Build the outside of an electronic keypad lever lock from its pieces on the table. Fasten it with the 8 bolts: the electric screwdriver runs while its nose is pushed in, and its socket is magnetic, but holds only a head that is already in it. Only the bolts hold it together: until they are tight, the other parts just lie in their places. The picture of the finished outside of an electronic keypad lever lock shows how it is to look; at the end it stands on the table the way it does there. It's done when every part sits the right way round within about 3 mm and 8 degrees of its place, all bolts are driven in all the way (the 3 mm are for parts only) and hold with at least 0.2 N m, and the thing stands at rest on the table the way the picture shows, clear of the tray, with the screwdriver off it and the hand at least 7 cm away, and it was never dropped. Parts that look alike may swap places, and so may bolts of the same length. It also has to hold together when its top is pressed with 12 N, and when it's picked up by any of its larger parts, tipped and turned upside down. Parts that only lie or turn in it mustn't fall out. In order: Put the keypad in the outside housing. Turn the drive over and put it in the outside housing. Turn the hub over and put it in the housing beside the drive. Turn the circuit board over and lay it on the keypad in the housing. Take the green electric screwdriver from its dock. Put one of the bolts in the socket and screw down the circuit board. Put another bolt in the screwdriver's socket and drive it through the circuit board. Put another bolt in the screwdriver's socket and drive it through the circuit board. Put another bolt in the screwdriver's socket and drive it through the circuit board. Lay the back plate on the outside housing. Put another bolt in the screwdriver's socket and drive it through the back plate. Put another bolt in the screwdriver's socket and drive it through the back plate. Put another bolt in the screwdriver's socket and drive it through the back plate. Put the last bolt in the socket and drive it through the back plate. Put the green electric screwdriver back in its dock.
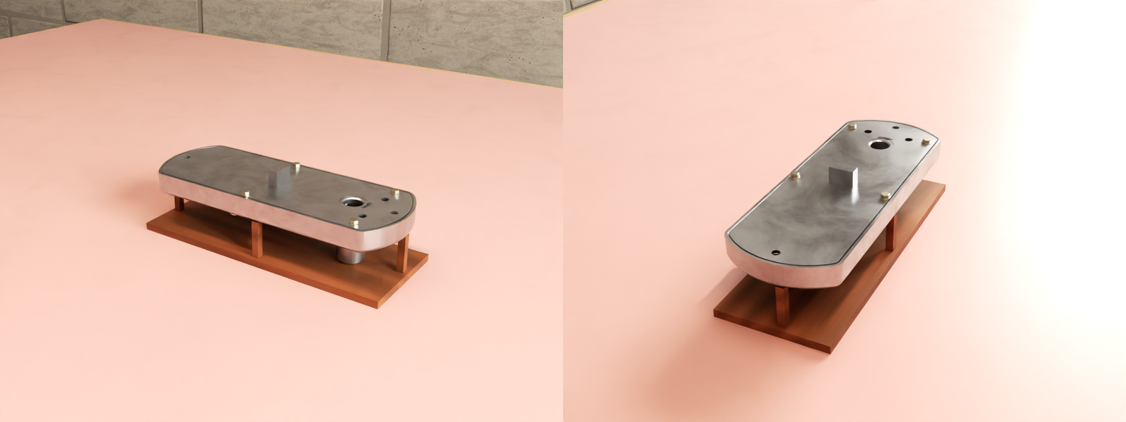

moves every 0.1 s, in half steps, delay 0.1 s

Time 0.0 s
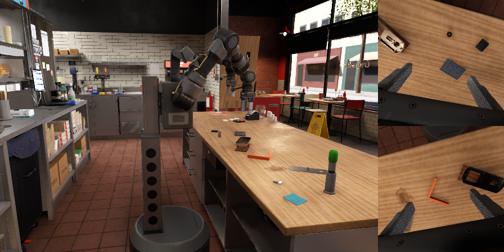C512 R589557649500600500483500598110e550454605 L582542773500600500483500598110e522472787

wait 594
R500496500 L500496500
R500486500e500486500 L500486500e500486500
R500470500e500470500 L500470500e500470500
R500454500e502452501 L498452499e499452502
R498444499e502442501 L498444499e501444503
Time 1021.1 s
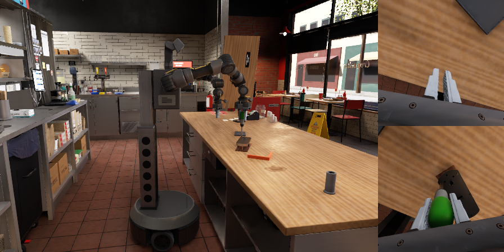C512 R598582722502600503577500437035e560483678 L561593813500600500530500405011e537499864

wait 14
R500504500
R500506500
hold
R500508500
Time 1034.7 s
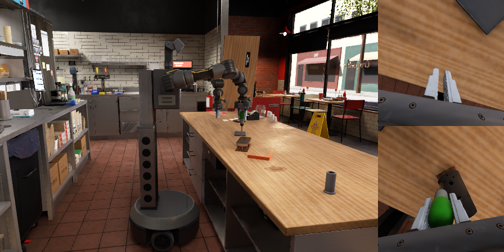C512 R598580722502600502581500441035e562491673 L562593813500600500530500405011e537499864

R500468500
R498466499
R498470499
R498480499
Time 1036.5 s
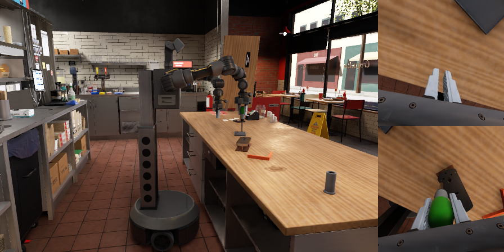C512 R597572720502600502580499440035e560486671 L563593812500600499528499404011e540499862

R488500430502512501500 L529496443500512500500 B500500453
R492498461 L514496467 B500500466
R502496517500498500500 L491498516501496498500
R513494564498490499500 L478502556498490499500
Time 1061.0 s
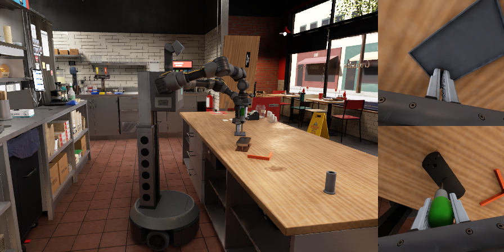C512 R594572702503600503572500430035e550488658 L608626820498600504415500447006e563521837

hold
L500500500
L500500500500500500494
hold
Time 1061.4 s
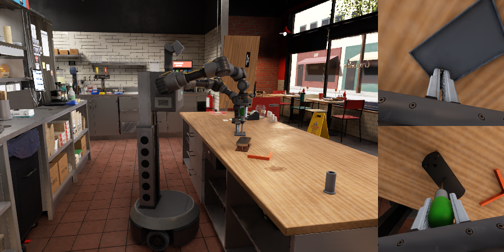C512 R594572702502600503572500430035e550488658 L608626820500600500415500447006e561521840

hold
hold
hold
hold
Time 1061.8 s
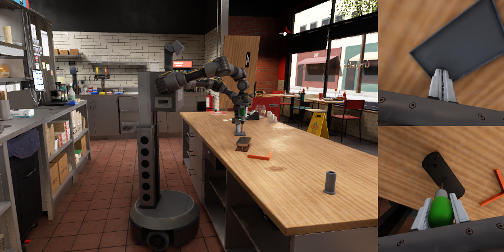C512 R594572702503600503572500430035e550488658 L608626820500600500415500447001e561521840

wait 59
L500498500
R495496504 L500494500
R490492510e496486507 L499486497498500499500
R482486520e494476511 L493476487493502501500
R476482528 L486468472486506501500
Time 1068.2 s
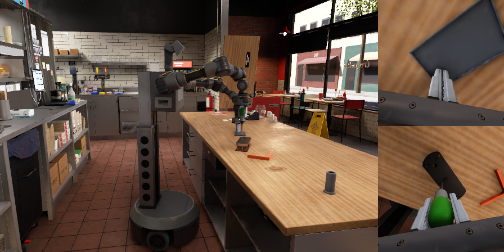C512 R594572703502600503572500430035e550487658 L608625820500600500415500447001e561521841

R469482536 L475466450474514502500
R467482539 L464468428462520502500
R464480540 L455474407452524501500
R463478542 L449482394445526500500
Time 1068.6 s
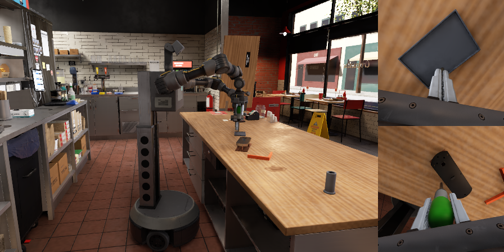C512 R588569709503600503572500430035e549483661 L604619811499599484411492455001e558518847

R463480542e493480521 L445482388440528497500
R465480543e490472526 L445478388439526494500
R466478541e488466530 L444474390439524491500
R465476543 L443472391440524490500
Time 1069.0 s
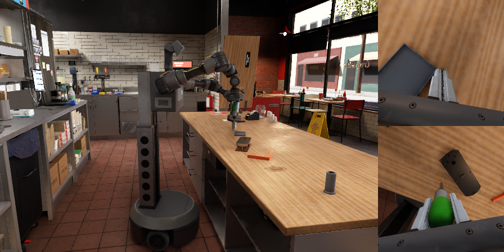C512 R581565717503600502572500430035e548479665 L594615789495586450405481477001e552523855

R466478541 L445472392439522487500
R468480542 L450472392437520486500
R470486538 L450472395438516484500
R472494535 L451474398441514483500
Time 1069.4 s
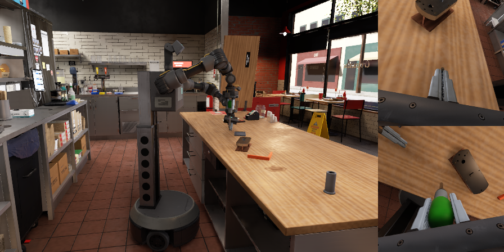C512 R575561725503600503572500430035e546475670 L583610768491560421401484499001e547533859

R478506524 L454476404448510483500
R484516516 L461480410458506486500
R493518508 L471486416471504491500
R498514504 L480492420482502495500e515534460
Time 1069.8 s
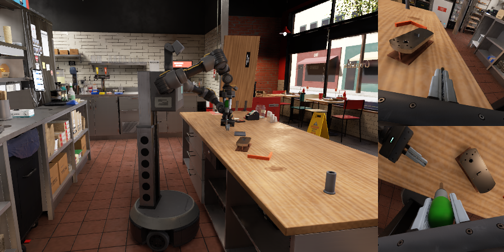C512 R570562731503600503572500430035e546476674 L575605749489531405401497511001e544547856

R500506500 L488496430
R498504499 L492498443
L495498463
L497498480
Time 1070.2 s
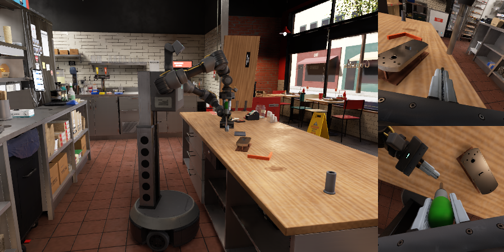C512 R570564732503600503572500430035e547477674 L572604735488523403401500512001e548552849

L496498491
L497500494
hold
hold
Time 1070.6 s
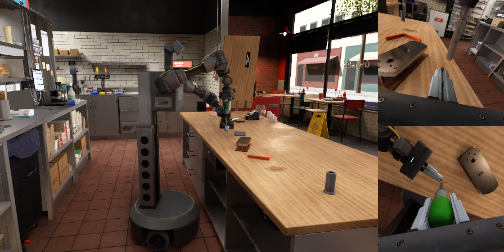C512 R570564732502600503572500430035e547477674 L572604732489524403401500512001e548553847

hold
hold
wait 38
R504506502
R509514505499500502500
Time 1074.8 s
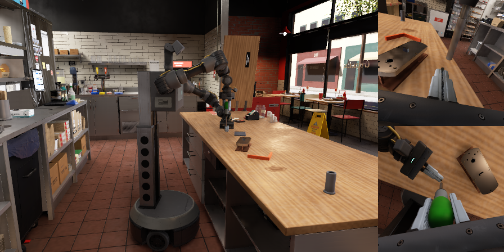C512 R570564732503600503572500430035e547477674 L572604732489524403401500512001e548553847

R510518508
R507514508497500501500
R503510506
R498506504499500497500
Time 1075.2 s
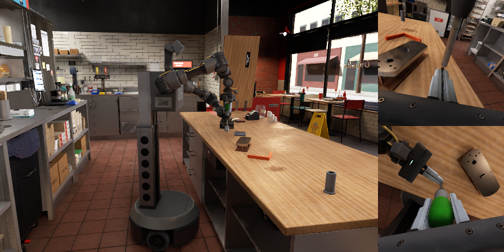C512 R572568733502600501572500430035e548480677 L572604732489524403401500512001e548553847

R496504498500500496500
R496502495502500496500
R497502496503504499500 L500498500
R501500498504510502500
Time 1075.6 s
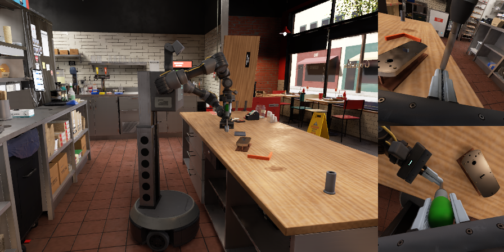C512 R571569733504600502572499430035e548480677 L572604732489524403401500512001e548553847

R502500501501520503500
R500500500499530502500
R500500500500534500500
R498500499500536500500
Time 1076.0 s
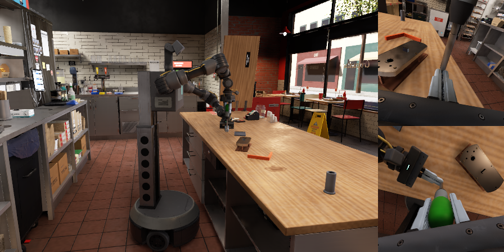C512 R572569733503600502560500420035e549482676 L572604732489524404401500512001e548553847

R499500497500536500500
R500500500500536500500e496494507
R500500500500536500500e493484508
R499500502500536500500
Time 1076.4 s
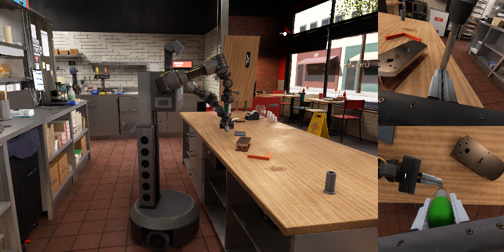C512 R572569732503600502538500408035e549482676 L572604732489524404401500512001e549553847

R497498501500536500500 L498496499498500499500
R498500499500536500500 L498498499
R501500498500534500500
R500502500500536500500e498496504
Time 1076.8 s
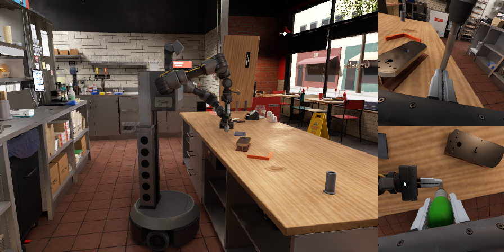C512 R572569733504600500514500401035e549481677 L571604732489524403401500512001e548553847

R500502500500536500500e494488506
R498500499500536500500
R498500499500536500500
R500500500500534500500
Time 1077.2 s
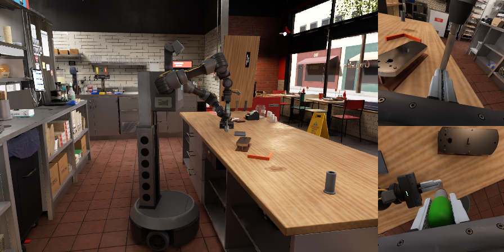C512 R572569733503600500490500401035e548480678 L571604732489524403401501512001e548553847

R500502500500534500500e501504503
R499500502500536500500e497496505
R497498501501536498500e493488505
R498498499501534498500
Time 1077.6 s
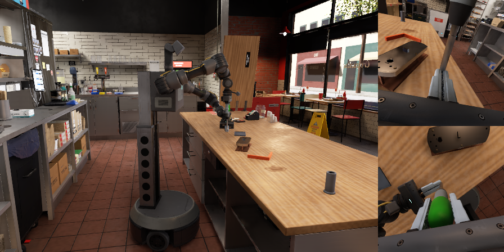C512 R572570733503600499466500406035e548481679 L572604732489523403401500512001e548553847

R500498500
R501498498500502500500
R500500500500494500500
R500502500
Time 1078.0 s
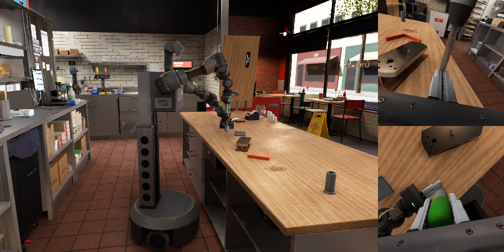C512 R572570732503600498456500410035e548480679 L572604732489523403401500512001e548553847

R500502500500498500500
hold
hold
hold
hold
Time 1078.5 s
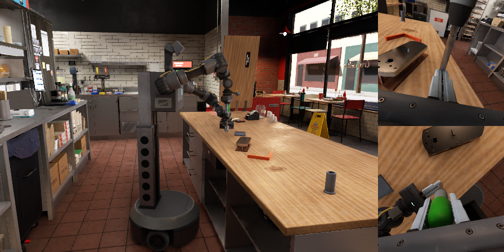C512 R572570733503600498457500410035e548481679 L572604732489524403401500512001e548553847

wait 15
L498500499500500500514
L498500499500500500510
hold
hold
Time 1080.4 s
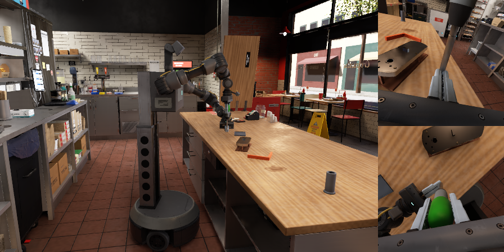C512 R572570732503600498457500410035e548481679 L571604732489524403401500512007e548553847

R501496498 L502498505
R502492496 L502496517
R508488490 L503492531502500501500
R514486483 L504488546506498506500
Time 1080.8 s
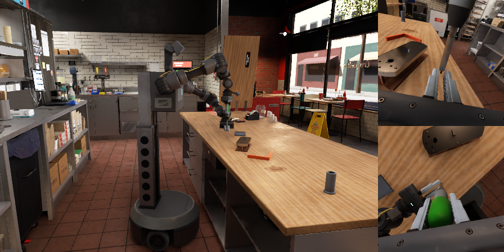C512 R572570732503600499457500409035e548481679 L572603733489523403401500512011e548553848

R522488473 L505482557513496514500
R529490464 L502482563523492524500
R536492456e500492475 L502484563534486534500
R539494453 L501486560543480542500
